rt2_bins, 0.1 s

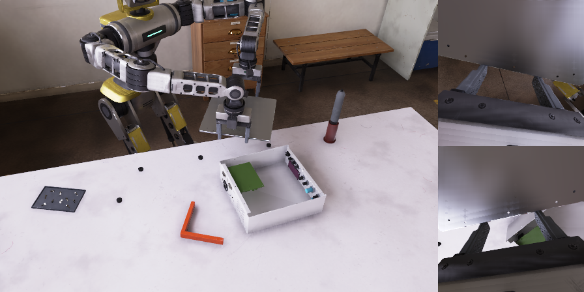R 563 -75 893, -4 6 -100, 88 48 -1, 84. L 426 174 894, 2 -6 -100, -87 -48 1, 84. Base. Camera 1176 -873 1710, -49 58 -65, 76 65 0

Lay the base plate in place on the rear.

0 128 128 128 128 128 128 60 128 128 128 128 128 128 60 131 128 126
